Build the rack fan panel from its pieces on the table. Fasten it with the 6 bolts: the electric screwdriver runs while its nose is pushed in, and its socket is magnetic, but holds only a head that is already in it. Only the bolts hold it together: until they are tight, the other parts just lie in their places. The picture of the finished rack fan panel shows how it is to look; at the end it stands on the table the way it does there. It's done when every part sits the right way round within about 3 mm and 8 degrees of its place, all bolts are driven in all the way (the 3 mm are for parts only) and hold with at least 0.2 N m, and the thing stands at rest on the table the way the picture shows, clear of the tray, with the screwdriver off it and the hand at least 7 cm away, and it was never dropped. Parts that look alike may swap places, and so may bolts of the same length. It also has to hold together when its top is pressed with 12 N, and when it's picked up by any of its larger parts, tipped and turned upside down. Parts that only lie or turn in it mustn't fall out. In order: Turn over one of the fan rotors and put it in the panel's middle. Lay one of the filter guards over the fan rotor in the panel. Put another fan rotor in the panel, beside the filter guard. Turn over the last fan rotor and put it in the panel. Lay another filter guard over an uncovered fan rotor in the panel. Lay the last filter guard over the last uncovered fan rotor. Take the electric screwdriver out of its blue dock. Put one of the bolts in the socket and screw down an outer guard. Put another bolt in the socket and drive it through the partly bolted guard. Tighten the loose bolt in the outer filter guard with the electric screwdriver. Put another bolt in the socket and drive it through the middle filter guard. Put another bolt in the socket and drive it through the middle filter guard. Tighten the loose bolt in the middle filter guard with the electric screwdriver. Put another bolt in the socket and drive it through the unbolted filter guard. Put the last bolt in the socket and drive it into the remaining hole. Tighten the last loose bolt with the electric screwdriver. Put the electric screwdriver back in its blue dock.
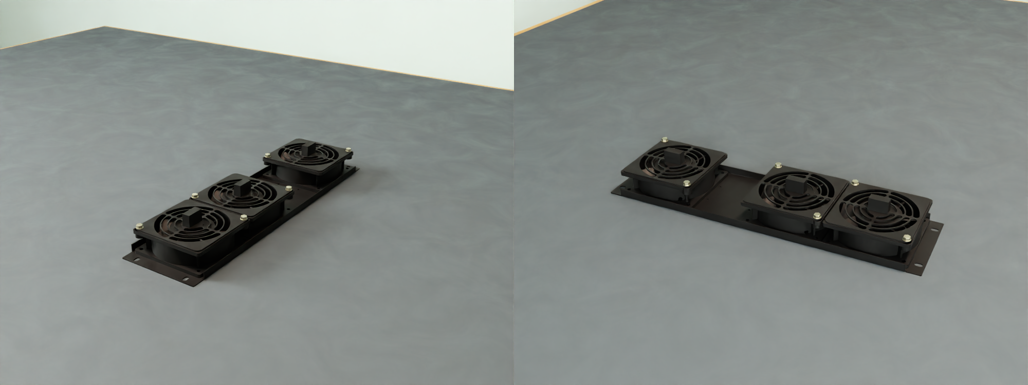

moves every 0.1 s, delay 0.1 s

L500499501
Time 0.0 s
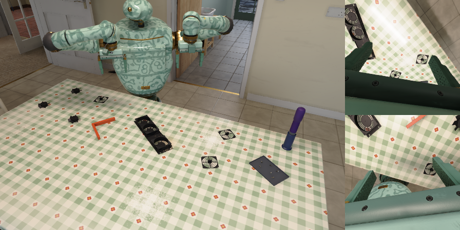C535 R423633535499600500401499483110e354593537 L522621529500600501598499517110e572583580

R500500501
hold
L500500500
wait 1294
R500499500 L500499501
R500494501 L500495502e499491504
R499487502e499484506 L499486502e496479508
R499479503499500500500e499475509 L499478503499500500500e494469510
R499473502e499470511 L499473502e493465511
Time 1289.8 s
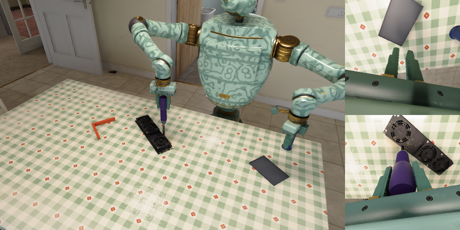C535 R490652480499600499402499519037e460575542 L619661426500600501572499569015e683606461

R501504501
R501504501
R500504501
R500503501
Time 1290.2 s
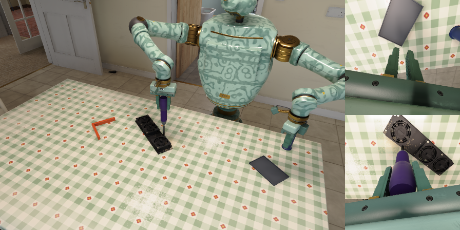C535 R490653480499600499402499519037e460576541 L619662426500600501572499569015e683606461

hold
hold
hold
hold
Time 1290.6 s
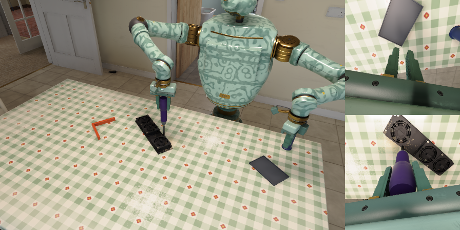C535 R490653480499600499402499519037e460576541 L619662426500600501572499569015e683606461

R500502501
hold
hold
hold
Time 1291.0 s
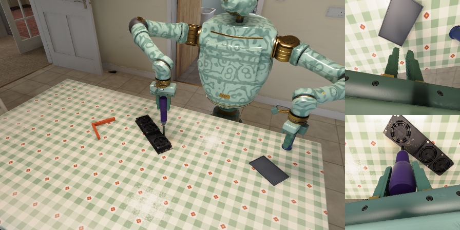C535 R490653480499600499402499519037e460576541 L619662426500600501572499569015e683606461

hold
hold
hold
R500502501
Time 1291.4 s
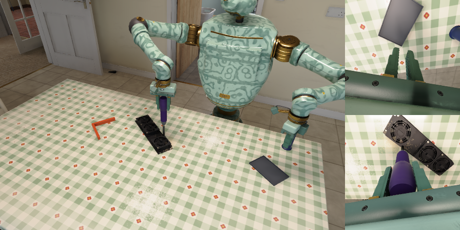C535 R490653480499600499402499519037e460576541 L619662426500600501572499569015e683606461

hold
hold
R500503500
hold
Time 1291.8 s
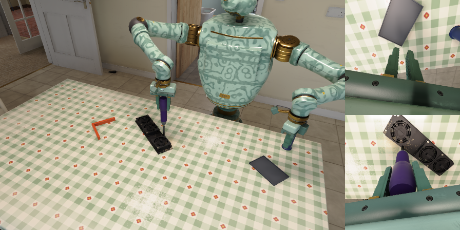C535 R490653480499600499402499519037e460576541 L619661426500600501572499569015e683606461

hold
R500502501
hold
hold
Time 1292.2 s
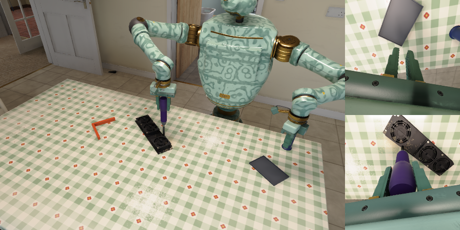C535 R490654480499600499402499519037e460576541 L619662426500600501572499569015e683606461

hold
hold
hold
hold
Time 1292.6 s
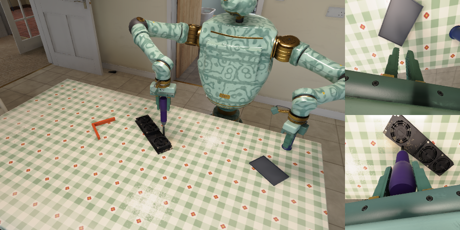C535 R490654480499600499402499519037e460576541 L619661426500600501572499569015e683606461

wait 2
R500501501
R500499501
R500498501
hold
